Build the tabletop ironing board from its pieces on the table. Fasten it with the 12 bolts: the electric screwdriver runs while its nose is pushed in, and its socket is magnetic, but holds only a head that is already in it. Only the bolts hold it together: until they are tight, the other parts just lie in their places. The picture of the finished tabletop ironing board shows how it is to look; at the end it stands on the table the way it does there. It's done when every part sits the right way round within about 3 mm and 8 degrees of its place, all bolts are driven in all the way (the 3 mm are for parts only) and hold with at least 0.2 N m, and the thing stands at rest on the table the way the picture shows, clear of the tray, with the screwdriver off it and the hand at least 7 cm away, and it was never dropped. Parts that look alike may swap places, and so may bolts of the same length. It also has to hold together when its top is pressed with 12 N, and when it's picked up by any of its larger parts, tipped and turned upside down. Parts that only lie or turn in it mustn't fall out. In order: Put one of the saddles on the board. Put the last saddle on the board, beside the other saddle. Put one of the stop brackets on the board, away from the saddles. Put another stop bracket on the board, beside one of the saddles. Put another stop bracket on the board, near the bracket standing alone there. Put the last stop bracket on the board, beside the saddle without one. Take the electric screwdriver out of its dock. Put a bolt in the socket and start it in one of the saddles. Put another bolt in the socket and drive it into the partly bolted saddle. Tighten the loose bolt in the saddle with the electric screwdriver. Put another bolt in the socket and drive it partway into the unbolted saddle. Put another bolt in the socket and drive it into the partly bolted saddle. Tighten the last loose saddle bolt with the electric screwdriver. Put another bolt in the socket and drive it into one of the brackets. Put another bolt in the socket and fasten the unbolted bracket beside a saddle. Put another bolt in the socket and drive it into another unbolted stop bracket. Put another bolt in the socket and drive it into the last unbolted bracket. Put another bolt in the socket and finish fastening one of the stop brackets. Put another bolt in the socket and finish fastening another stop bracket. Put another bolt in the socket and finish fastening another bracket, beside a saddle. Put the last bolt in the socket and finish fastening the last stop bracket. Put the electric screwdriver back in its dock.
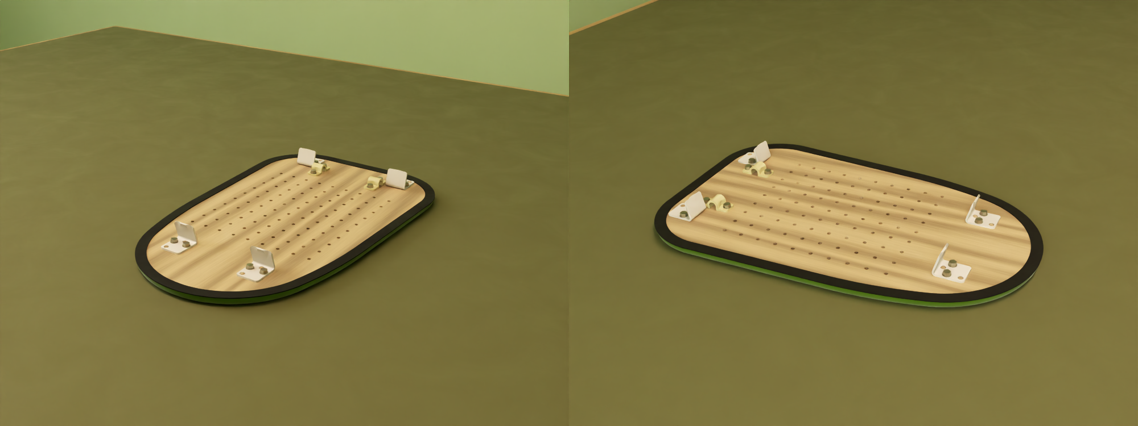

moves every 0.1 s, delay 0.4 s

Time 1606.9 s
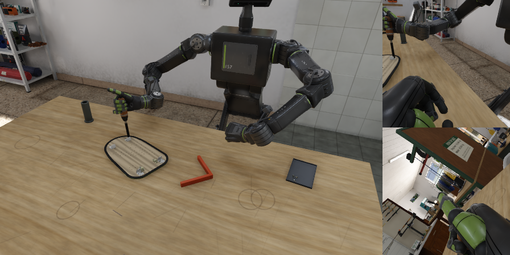C532 R420630496467485407406495534000t565595580i522532566m505529559r489526558l471544573e449635605 L549656476523576561585515450003t518466606i518440608m506457574r490460566l478461559e615596468

R502508501 L515506491475514522500
R502508501499500500500 L516508490473516523500t500501500i500499500e533492506
R502509501498500501500 L517508489472518523500
R502510501 L517506488472520521500t500501500i500499500
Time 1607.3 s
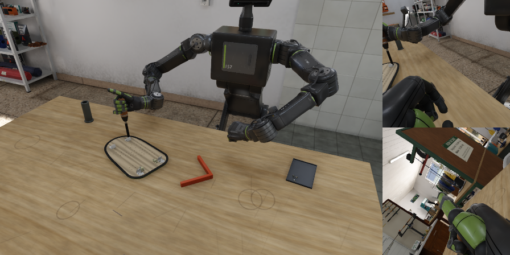C532 R420631496467484407406495534000t565595580i522532566m506529559r489526558l471544573e450636605 L552658473512590542575519437004t518467606i518439608m506457574r490460566l478461559e622594469

R502512501498500500500 L517506488472522519500
R501514500497500500500 L517507488472524518500t500502500i500499499
R500515500 L517508488472525516500i500499500
R500515500 L517507488472526514500
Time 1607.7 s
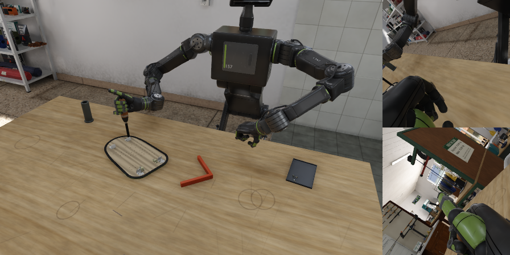C532 R421631497467483407406494534000t565595580i522532566m506529559r490526558l472544573e450636605 L558662467485599503549510414005t518468606i518438608m506457574r490460566l478461559e637591471

L517506487472527512500
L518506486472527510500t500501500i500499500
R500514500 L518504486472528508500
R501514500 L517501487472528506500i499499500
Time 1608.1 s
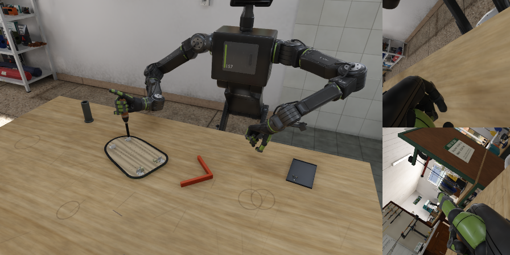C532 R421631497467483407406494534000t566595580i522532566m506529559r490526558l472544573e450636605 L564664461455586475515480403008t518470606i518437608m506457574r490460566l478461559e650593476

L517499487472529504500e518497513
R500514500 L517499486472529502500
R499514500 L518499486473530499500
L518499486473530496500
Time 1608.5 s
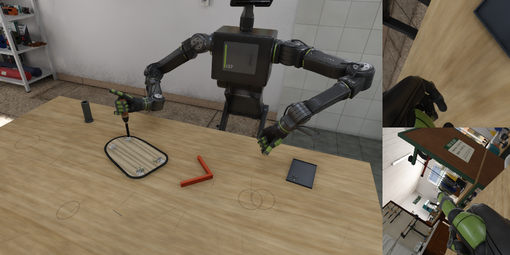C532 R421632497467483407406494534000t566595580i522532566m506529559r490526558l472544573e450637605 L572666454432565467483442420009t518470606i518436608m506457574r490460566l478461559e660595482

R499513500498500499500 L518499486473530494500
L516500487474530492500
L516502486475530489500
L517503485476530487500
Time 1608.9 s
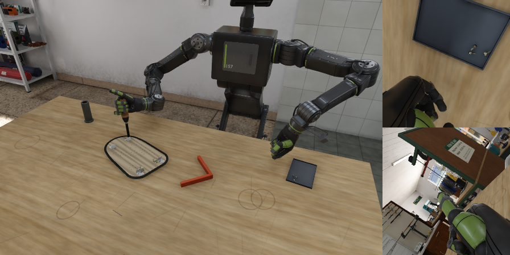C532 R421632497467482407406494534000t566595580i522532566m506529559r490526558l472544573e451637605 L579665449418552477457417464009t518470606i518436608m506457574r490460566l478461559e667594487

L518504485477529485500
L517506487478528482500
L514505489482524482500e499496499
L510503491487518485500
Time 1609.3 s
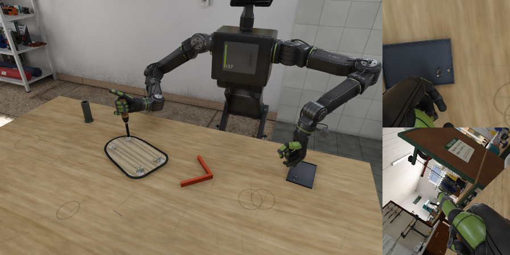C532 R421632497467483407406494534000t566595580i522532566m506529559r490526558l472544573e451636605 L587666443419558494442421520009t518470606i518436608m506457574r490460566l478461559e671594491

L508501492490514487500
R500512499 L508502494491512487500
L508499494491512486500
R500512500498500499500 L508499494492511485500
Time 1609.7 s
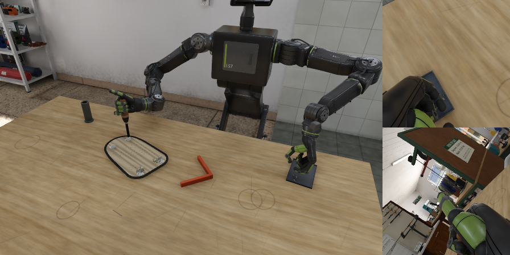C532 R421632497467482407406494534000t566595580i522532566m506529559r490526558l472544573e451636605 L595668438434575503441446560009t518470606i518436608m506457574r490460566l478461559e671593491

L508499494493511485500
L508500495493511485500
L508501495493510485500
L507501494493510485500
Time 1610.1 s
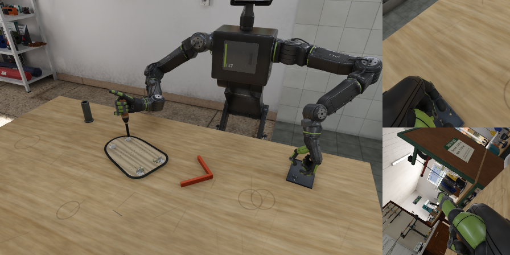C532 R421632497467483407406494534000t566595580i522532566m506529559r490526558l472544573e451636605 L599669436451587502445467577009t518470606i518436608m506457574r490460566l478461559e670592490

L506501494494509485500
L506502494494509485500e493497494
Re502508498 L504507496496507489500
L502515499498504494500e494502495
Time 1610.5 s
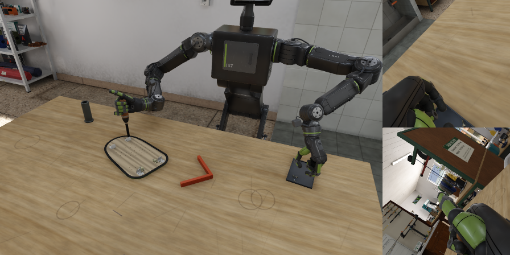C532 R421632497467483407406494534000t566595580i522532566m506529559r490526558l472544573e451636605 L604670433471596499453487587009t518470606i518436608m506457574r490460566l478461559e669592489

Re501511499 L501515502
L498504499e497498497
hold
hold
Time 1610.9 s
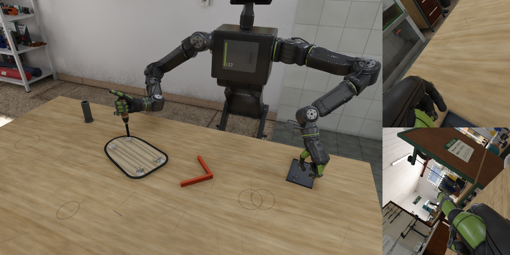C532 R421632497467483407406494534000t566595580i522532566m506529560r490526558l472544573e451635604 L607674432487599495461499592009t518470606i518436608m506457574r490460566l478461559e666593487

R499507499499500499500
R499501498502500498500
R499497498
R499497500500500499500
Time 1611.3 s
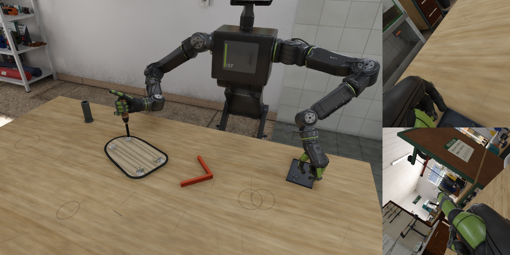C532 R421632497467483407406494534000t566595580i522532566m506529560r490526558l471544573e451636604 L607675432487599494461500592009t518470606i518436608m506457574r490460566l478461559e666593486

R500498501500500500500
hold
R502506503497500501500
R503516504494500501500
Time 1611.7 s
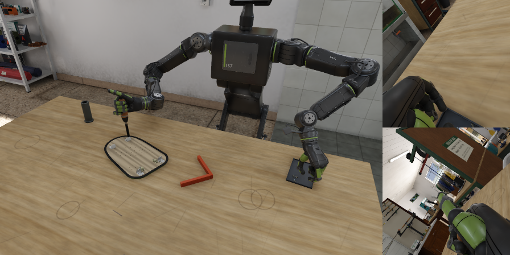C532 R420631496467486407406495534000t566595580i522532566m506529559r489526558l471544573e450635604 L607675431487599495461500592009t518470606i518436608m506457574r490460566l478461559e666593486

R502517503496500501500
R501515501499500499500
R499514499
R499512498
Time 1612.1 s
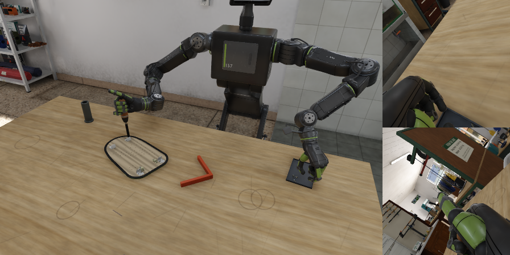C532 R421632497467481407406494534000t565595580i522532566m506529559r490526558l471544573e451637604 L607675431487599494461500592009t518470606i518436608m506457574r490460566l478461559e666593486

R499509499500500499500
R498504499501500498500
R498500498501500498500 L499499500
R499496499
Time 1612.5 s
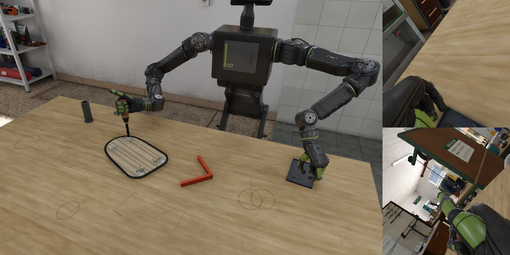C532 R421632497467483407406494534000t566595580i522532566m506529560r490526558l472544573e451636605 L607675432487599494461500592009t518470606i518436608m506457574r490460566l478461559e666593486

R500497501500500500500
hold
hold
hold
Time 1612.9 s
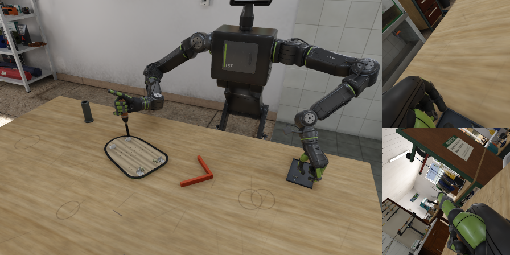C532 R420631496467486407406495534000t566595580i522532566m506529560r490526558l471544574e450635604 L607675431487599495461500592009t518470606i518436608m506457574r490460566l478461559e666593486

hold
hold
hold
hold
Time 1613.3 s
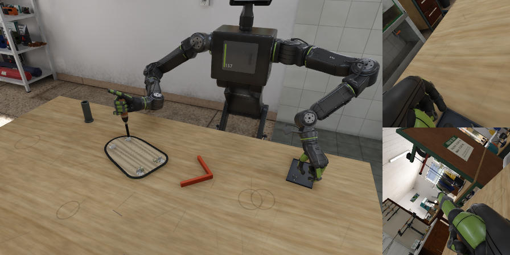C532 R420631496467485407406495534000t566595580i522532566m506529560r489526558l471544574e450635605 L607675431487599494461500592009t518470606i518436608m506457574r490460566l478461559e666593486

hold
hold
hold
hold
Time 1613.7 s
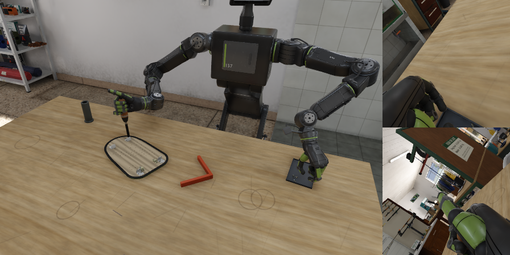C532 R420631496467485407406495534000t566595580i522532566m506529560r489526558l471544574e451635605 L607675431487599494461500592009t518470606i518436608m506457574r490460566l478461559e666593486

hold
hold
hold
hold
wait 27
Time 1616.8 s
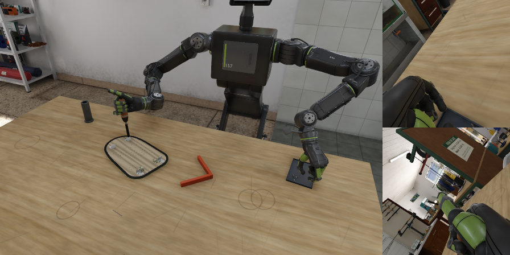C532 R420631496467485407406495534000t566595580i522532566m506529560r489526558l471544574e450635605 L607675431487599494461500592009t518470606i518436608m506457574r490460566l478461559e666593486

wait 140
R500499502 L499501501499499500500
R500498507497500500500 L495507502499496500500
R500498512494500500500 L491513503500494500500
R499498515492501500500 L493513502
R499498515492501499500 L498511502
R500498516492500500500 L500507501
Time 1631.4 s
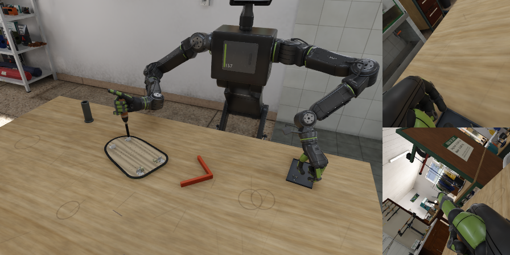C532 R420631497467484407406496534000t566595580i522532566m506529560r489526558l471544574e451635605 L606677432487599493459501591009t518470606i518436608m506457574r490460566l478461559e664594485

R501498516492500500500 L500504501500499500500
R500498516492501500500 L497501500
R499498515492501500500 L495500499500500500500
R499499515492500500500 L493500499
